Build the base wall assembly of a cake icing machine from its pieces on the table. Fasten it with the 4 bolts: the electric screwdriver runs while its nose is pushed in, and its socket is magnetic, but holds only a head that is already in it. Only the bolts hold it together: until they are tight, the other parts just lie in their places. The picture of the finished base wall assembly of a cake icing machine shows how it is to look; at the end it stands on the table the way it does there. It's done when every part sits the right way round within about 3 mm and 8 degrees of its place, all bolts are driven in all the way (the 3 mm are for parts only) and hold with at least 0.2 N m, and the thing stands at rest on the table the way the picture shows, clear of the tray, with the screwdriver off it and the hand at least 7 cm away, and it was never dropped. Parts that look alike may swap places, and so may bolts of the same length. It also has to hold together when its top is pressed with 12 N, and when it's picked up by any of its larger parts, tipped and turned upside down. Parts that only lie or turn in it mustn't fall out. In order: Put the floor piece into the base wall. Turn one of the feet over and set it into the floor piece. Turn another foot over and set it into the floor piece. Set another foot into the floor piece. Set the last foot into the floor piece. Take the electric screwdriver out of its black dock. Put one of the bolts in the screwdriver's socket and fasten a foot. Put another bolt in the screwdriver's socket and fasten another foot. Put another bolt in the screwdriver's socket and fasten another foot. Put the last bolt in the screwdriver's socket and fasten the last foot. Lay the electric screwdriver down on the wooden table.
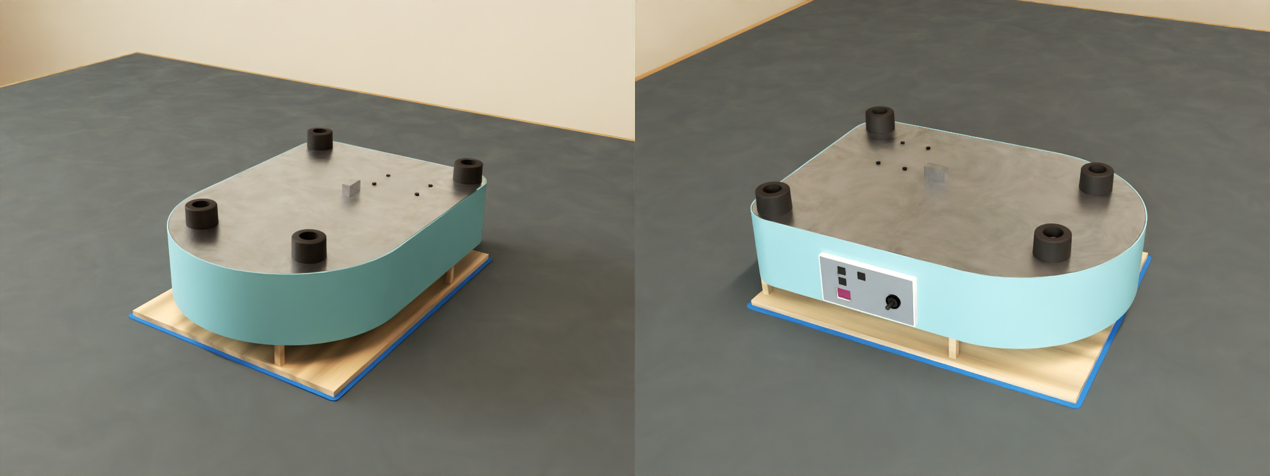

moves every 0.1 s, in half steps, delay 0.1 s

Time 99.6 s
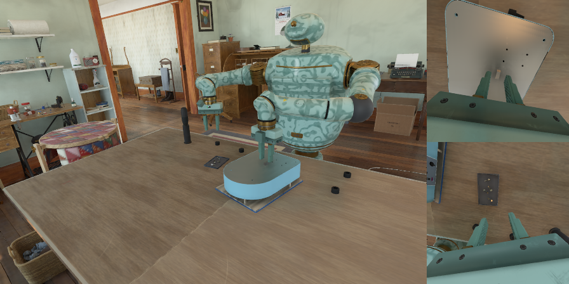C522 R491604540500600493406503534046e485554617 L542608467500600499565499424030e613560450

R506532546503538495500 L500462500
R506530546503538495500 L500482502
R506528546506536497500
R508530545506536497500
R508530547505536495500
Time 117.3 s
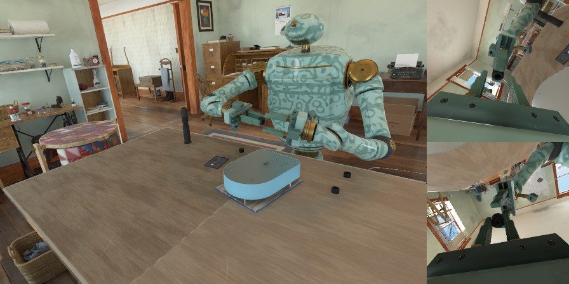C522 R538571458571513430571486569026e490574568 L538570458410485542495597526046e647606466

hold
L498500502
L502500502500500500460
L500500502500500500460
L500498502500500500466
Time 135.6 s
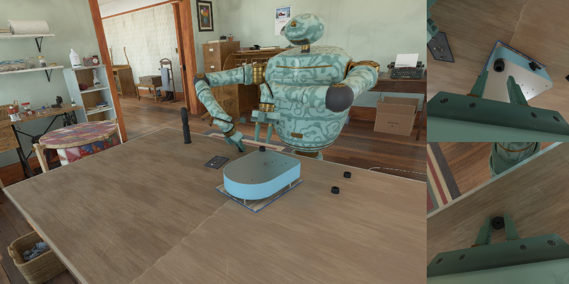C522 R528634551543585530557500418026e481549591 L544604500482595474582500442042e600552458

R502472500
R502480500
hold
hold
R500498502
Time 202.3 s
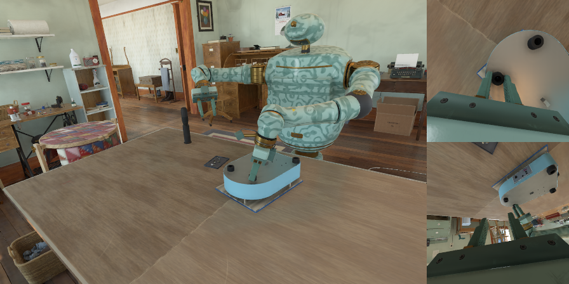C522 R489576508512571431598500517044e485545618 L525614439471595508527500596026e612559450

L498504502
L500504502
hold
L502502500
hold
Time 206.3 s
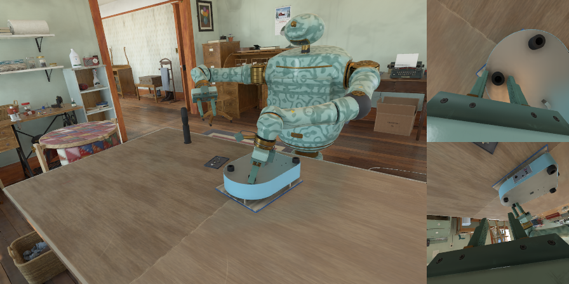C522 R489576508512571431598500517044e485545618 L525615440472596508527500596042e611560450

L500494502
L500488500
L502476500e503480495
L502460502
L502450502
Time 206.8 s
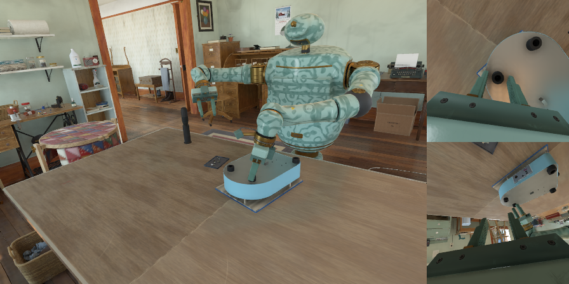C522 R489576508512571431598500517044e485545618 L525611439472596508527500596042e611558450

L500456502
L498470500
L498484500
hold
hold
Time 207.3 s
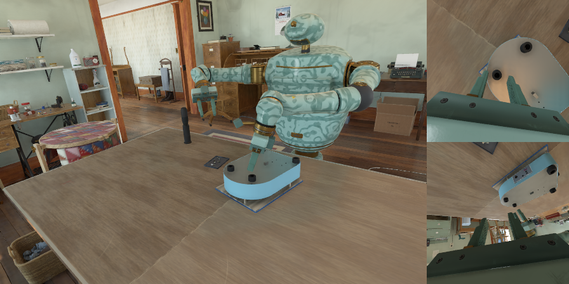C522 R489576508512571431598500517044e485545618 L525603440472596508527500596042e611553449

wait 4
B500497500
B500491500
B500484500
B500476500
B500469500
B500463500
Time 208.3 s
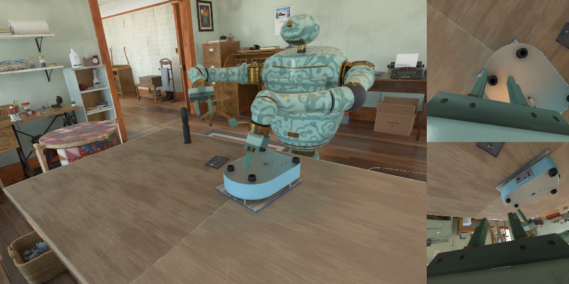C522 R483576513512571431598500517044e477545625 L519603445472596508527499596042e604553456

L500498502 B500457500
B500451500
B500447501
B500444501
B500441500
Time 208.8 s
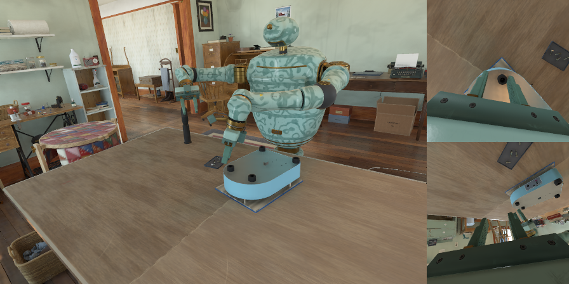C522 R464576529513571431598500517044e457545641 L500603460472596508527500596042e584553472

B500439500
B499439500
B499440500
B500441500
B500444500
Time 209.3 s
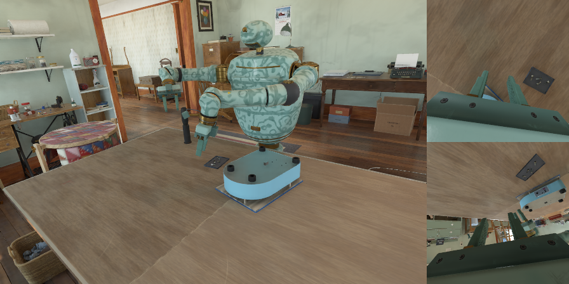C522 R439576549513571431598500517044e433545661 L475603481472596508527500596042e559553492

B500447500
B500451500
B500457501
B500463500
B500470500
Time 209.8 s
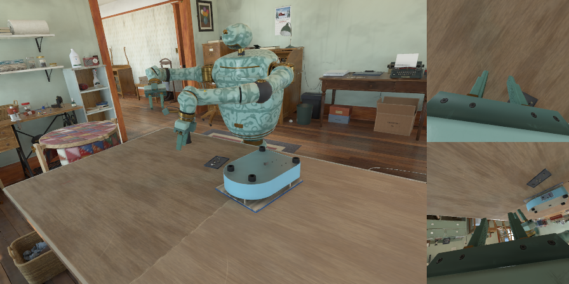C522 R420576564513571431598500518044e417545674 L456603496472596508527500596042e543553506

B500476500
B500484500
B500492500
hold
hold
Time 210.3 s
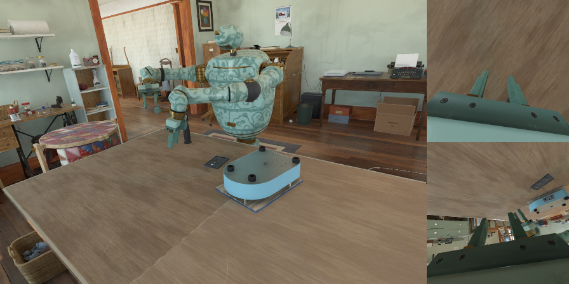C522 R412576571513571431598500518044e408545681 L448603503472596508527500596042e534553513

hold
hold
hold
hold
hold
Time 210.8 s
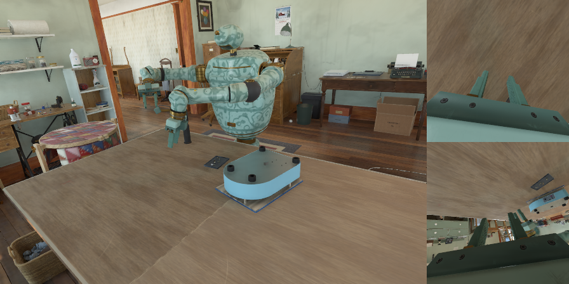C522 R412576571513571431598500518044e408545681 L448603503472596508527500596042e534553513

hold
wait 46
L501496508500502500524
L503492518
L506484537500506502500
L508476561503510506500
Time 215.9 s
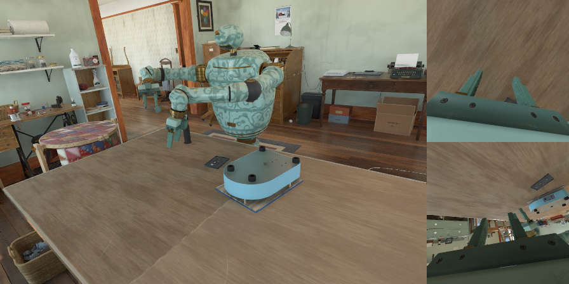C522 R412576571513571431598500518044e408545681 L449602507472595509529500596066e536552512

L510468582503514506500
L512466593503516506500
L512466599505516505500
L513466601505516505500
L514464599505518505500
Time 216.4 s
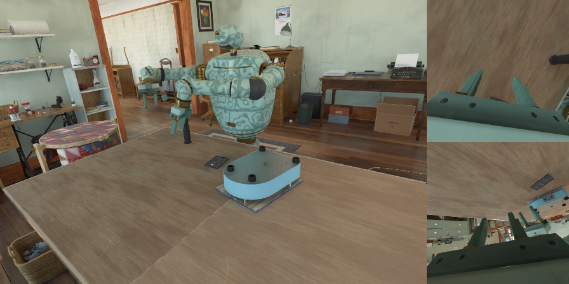C522 R412576571513571431598500518044e408545681 L451594530468593515542499591066e540549509

L512464599505518505500
L512464599505516505500
L512464599505516505500
L512462599505518505500
L513464601505518505500
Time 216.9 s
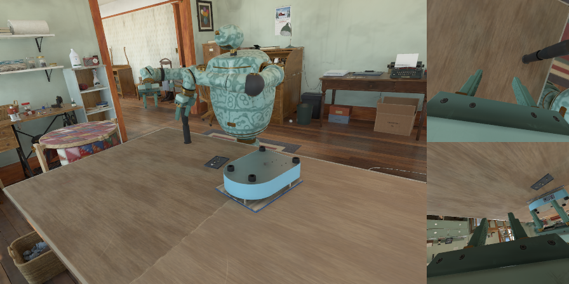C522 R412576571513571431598500518044e408545681 L455584556466591524555499584066e537545511

L515466601505516505500
L514466599505516505500
L512470597505516505500
L510480598505516505500
L501500581503512506500
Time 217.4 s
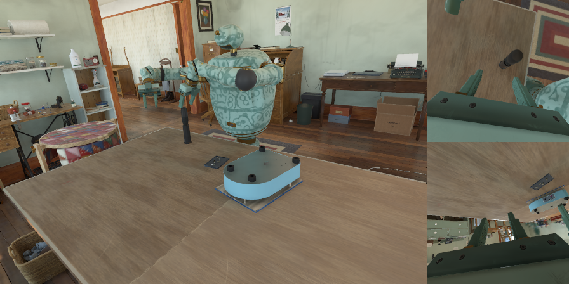C522 R412576571513571431598500518044e408545681 L458577582466588532567499575066e528541517

L489530557
L483546533
L485540519
L491522510
L498508502500502500500
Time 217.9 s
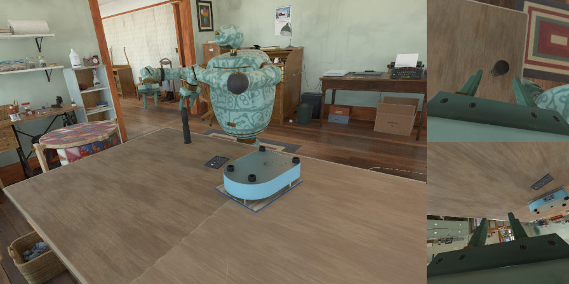C522 R412576571513571431598500518044e408545681 L455585591466588533568499573066e522546521

L500502500
hold
hold
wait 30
L499506504
L495516509
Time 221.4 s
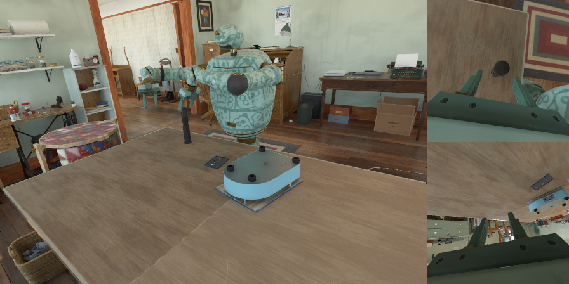C522 R412576571513571431598500518044e408545681 L454586591466588533569499572066e522546522

L491530518
L486542523
L486544523
L488538516
L492528513
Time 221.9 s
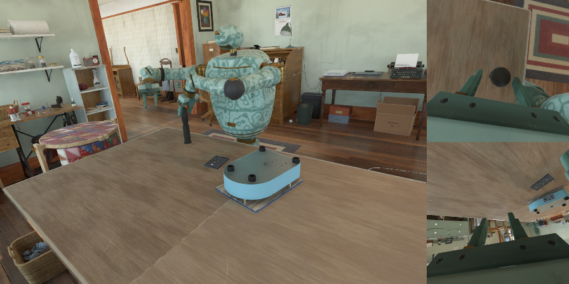C522 R412576571513571431598500518044e408545681 L451595596466588534569499572066e519552525

L494522511
L497512507
hold
hold
L502498500500500500460
L500500502500500500460
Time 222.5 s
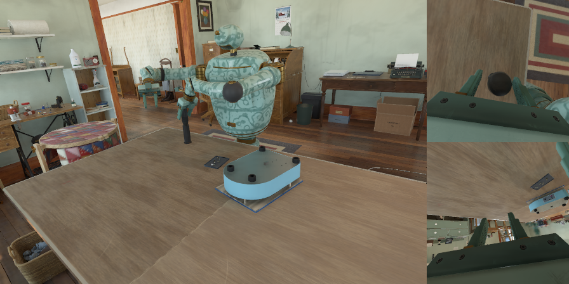C522 R412576571513571431598500518044e408545681 L450599598466588534569499572066e518555527

L500500502500500500460
L500500502500500500490
L500500502500500500490
L500500502500500500490
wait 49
L500490502
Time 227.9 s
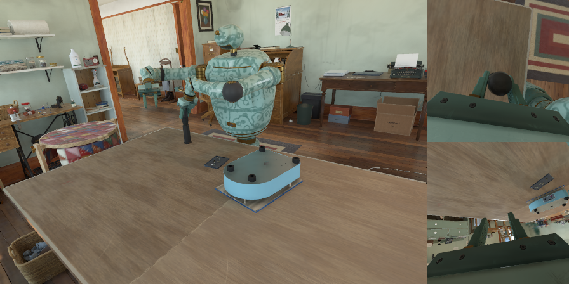C522 R412576571513571431598500518044e408545681 L450599598466588533569499572037e517555527

L500478502
L500454500
L502434500
L502420500
L502412502
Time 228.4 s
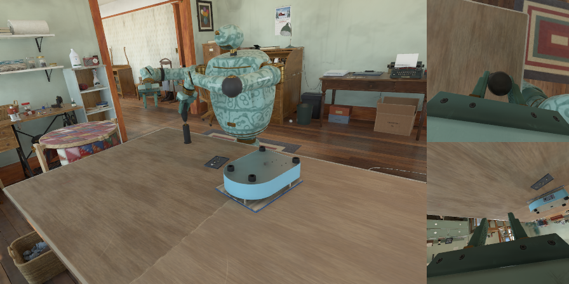C522 R412576571513571431598500518044e408545681 L450586598466588533569499572037e517546527

L500410500
L500408498
L500410500
L500414500
L500434502
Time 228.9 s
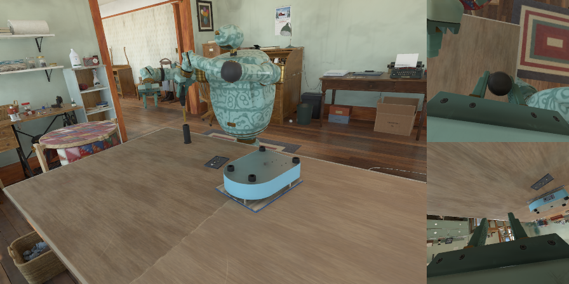C522 R412576571513571431598500518044e408545681 L450563597466588533569499572037e517530529

L501454504
L503476504
L502490502
hold
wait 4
B500503500
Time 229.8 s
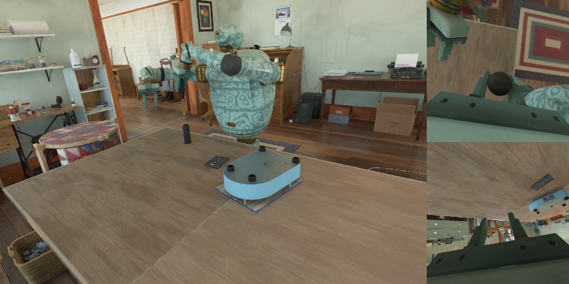C522 R412576571513571431598500518044e408545681 L450558598466588533569499572037e518527530

B500511500
B500521500
B500532500
B500541501
B500549501
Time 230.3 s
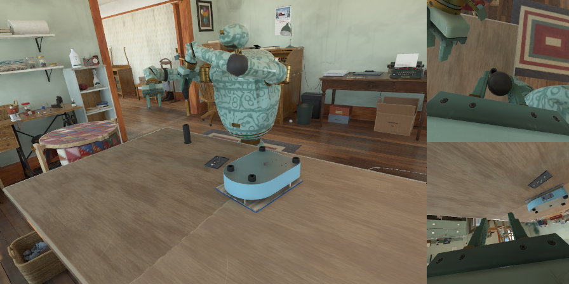C522 R422576563513571431598500518044e418545673 L460558590466588533569499572037e528527522

B499556500
B499562500
L504496499 B500566500
B500569501
B500570501
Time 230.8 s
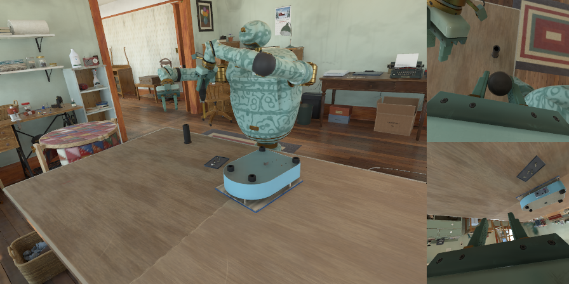C522 R448576542513571431598500518044e444545652 L486558569466588533569499573037e554527501

B499569501
B499567500
B500564500
B500558501
B500551501
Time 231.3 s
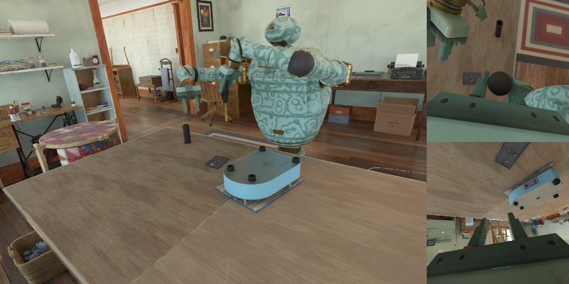C522 R475576520513571431598500518044e470545630 L513558547466588533569499573037e581527480

B500543500
B500534500
B500524500
B500514500
hold
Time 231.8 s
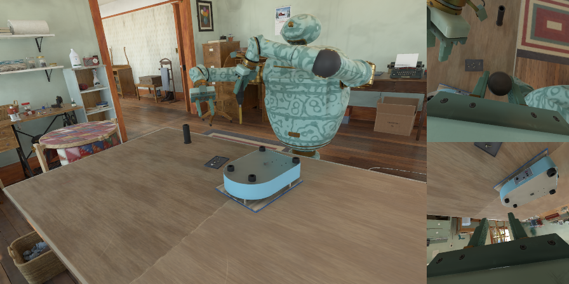C522 R488576510513571431598500518044e483545620 L526558537466588533569499573037e593527469

hold
hold
hold
hold
hold
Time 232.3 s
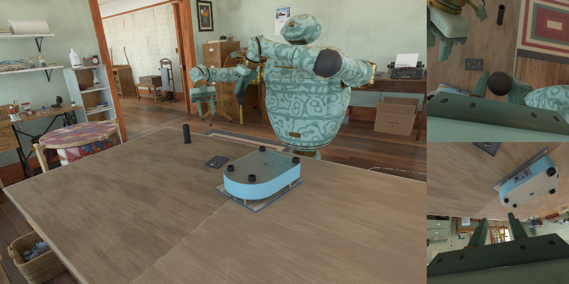C522 R488576510513571431598500518044e483545620 L526558537466588533569499573037e593527469

hold
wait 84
R502498502500500500470
R503506504502498502500 L507498493500498500500
R505518505505496503500 L513498480500496500500
R510540512511490504500 L525496455500494500500
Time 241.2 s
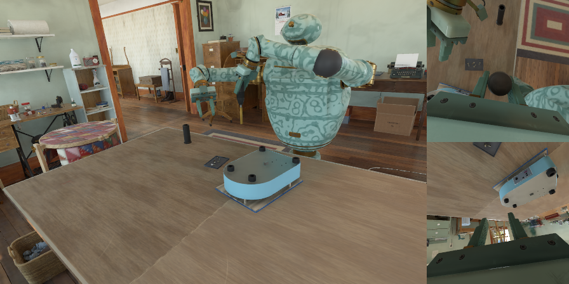C522 R488577511513572432598500519044e483546620 L526558536466588533568499573037e595527468

R516564522517486505500 L537498431500490500500
R519584527522482509500 L546500413500486500500
R517592532522480511500 L549502405502484500500
R518596536524480510500 L549500403502486500500
R520596535524480510500 L548498409500486498500
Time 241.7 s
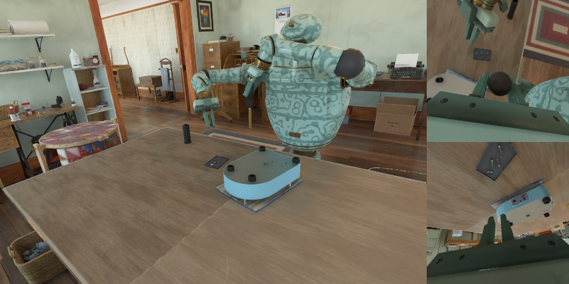C522 R491594516517582445595502532014e483548619 L535558518462588530561499580037e608528456

R518596534526478510500 L539496429498488498500
R516592534526478510500 L526498451500492500500
R514584534522482509500e494514477 L514498473500496500500
R513576528517486507500
R509566519513490506500
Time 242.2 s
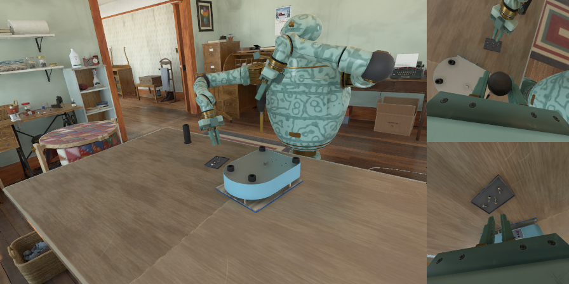C522 R496621525517593469586501550014e481554613 L544558501460588527553498585037e622530448

R506558511507494505500
R503544504502498502500
R502532502
R500520502
hold
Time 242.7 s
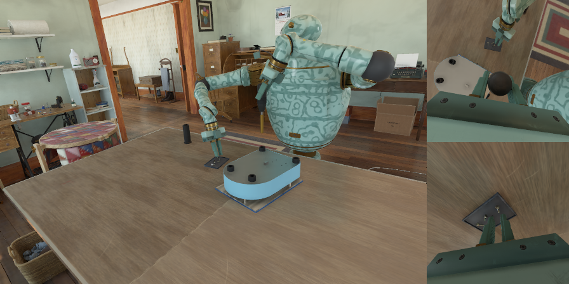C522 R497634527517595474584500554014e481558610 L543558502460588526553499585037e622530448

hold
hold
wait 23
R502500500
R504504501
R507508503
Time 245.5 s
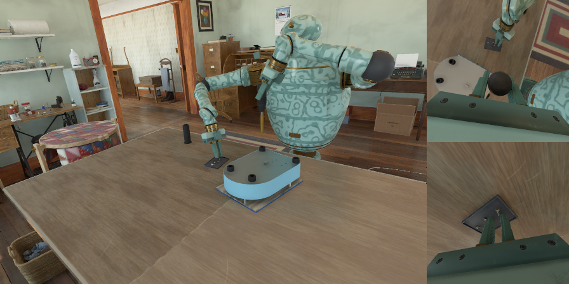C522 R497634527517595474584500554014e481559610 L543558502460588527553499585037e622530448

R505512503
R502512502
R502510500
R502506500
R500502502
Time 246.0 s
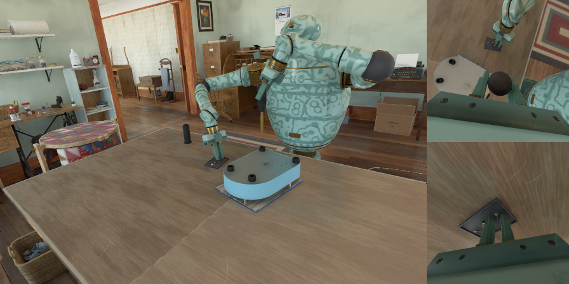C522 R497637527517595474584500554014e481560610 L543558502460588527553499585037e622530448

R500502502500500500486
hold
hold
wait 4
R500494502
R500482502
